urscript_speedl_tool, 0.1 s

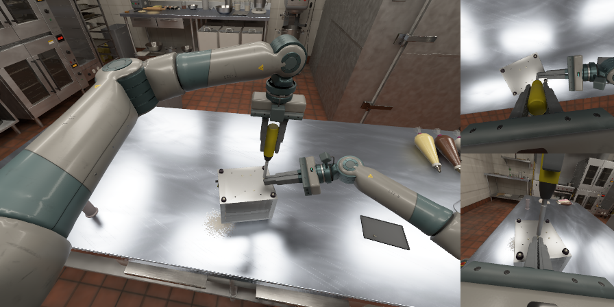R 131 557 443, -92 37 14, 15 1 99, 2. L 118 400 445, 0 100 0, 99 0 -15, 32. Camera 740, 0 69 72, 100 0 0

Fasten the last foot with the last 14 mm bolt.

speedl(in_tool([0.000, 0.000, 0.000, 0.00, 0.00, 0.00]), a=5) # right
rq_move(255) # right
speedl(in_tool([0.002, 0.001, 0.009, 0.00, -0.01, 0.39]), a=5) # left
rq_move(210) # left
